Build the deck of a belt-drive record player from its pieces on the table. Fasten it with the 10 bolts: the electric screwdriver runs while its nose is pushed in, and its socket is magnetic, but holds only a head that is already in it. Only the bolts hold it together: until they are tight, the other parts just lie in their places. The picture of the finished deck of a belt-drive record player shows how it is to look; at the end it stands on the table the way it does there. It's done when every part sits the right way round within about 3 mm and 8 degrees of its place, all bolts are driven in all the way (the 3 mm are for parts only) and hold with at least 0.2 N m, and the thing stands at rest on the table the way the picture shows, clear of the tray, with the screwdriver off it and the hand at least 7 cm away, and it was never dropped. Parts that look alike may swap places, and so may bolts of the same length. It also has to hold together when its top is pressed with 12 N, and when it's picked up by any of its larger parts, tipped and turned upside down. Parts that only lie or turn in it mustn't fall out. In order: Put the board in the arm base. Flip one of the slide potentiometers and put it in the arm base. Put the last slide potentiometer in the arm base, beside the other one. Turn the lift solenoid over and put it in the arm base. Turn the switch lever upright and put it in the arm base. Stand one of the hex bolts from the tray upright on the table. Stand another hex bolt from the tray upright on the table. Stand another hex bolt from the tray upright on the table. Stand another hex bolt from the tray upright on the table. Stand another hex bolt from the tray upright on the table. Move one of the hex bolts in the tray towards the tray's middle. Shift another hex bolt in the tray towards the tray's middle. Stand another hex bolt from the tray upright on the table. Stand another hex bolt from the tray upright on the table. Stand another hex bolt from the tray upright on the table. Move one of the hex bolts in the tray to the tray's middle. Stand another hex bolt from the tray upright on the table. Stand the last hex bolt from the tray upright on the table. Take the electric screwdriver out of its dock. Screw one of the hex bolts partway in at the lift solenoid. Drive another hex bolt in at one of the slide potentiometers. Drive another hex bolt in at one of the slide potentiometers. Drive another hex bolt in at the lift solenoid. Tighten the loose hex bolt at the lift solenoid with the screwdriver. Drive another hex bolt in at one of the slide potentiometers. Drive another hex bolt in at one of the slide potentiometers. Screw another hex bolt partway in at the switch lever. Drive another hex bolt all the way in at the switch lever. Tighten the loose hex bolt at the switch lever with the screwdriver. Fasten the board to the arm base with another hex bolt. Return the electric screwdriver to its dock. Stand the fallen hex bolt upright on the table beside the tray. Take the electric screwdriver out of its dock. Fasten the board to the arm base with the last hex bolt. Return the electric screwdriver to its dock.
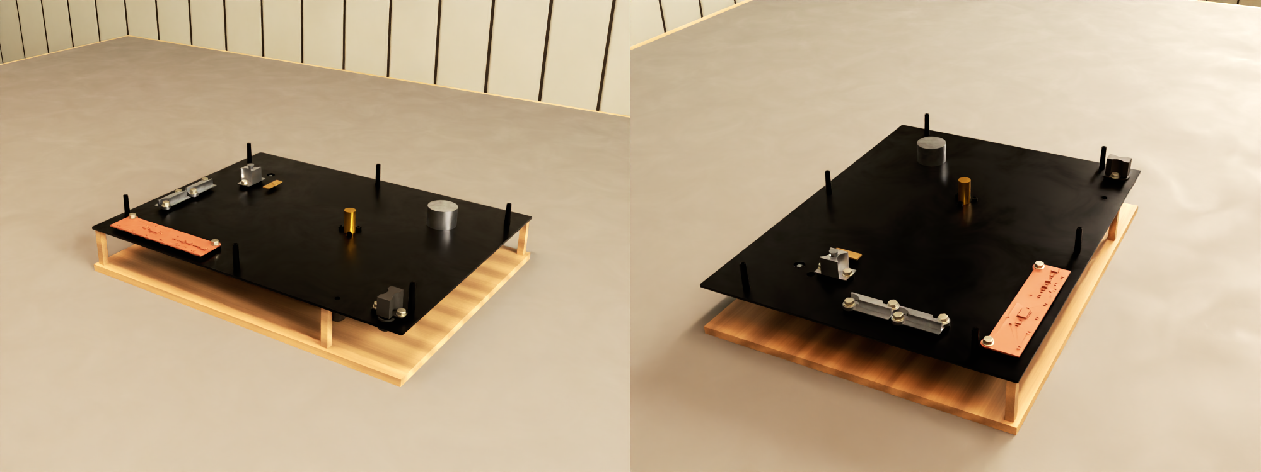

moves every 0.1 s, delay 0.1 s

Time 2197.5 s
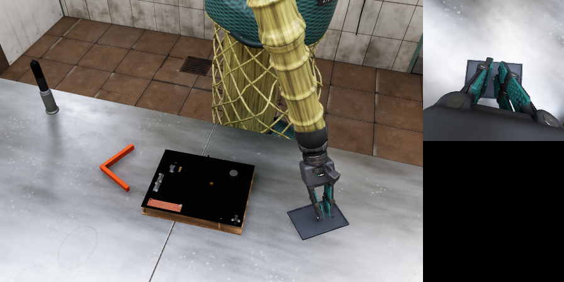C546 R580731408522585453403518487014e521570437

R500498502503514487500
R499498502503514487500
R499498502504513487504
R500499502504513487500
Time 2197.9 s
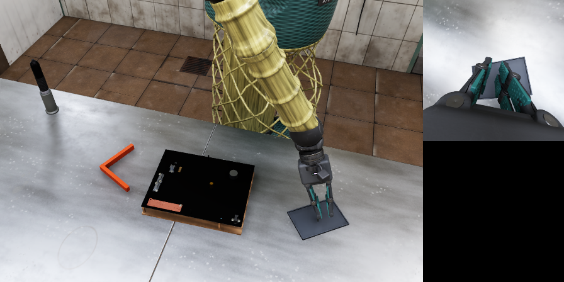C546 R580730409528583451407536509018e503578437

R501498502504514488500
R500498502504514488500
R500498502503514487504e460530506
R499499502503514487500
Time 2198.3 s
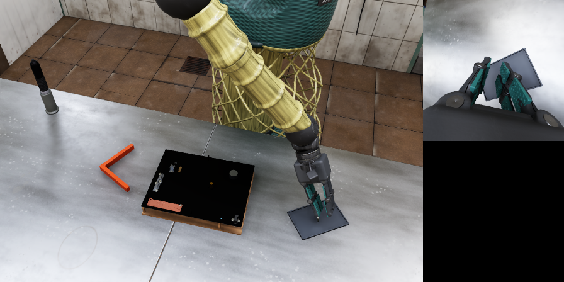C546 R579730409532580450419551530022e488587438

R499499501504513487500
R500499501504513487500
R501499502504514487503
R500499503503513487500
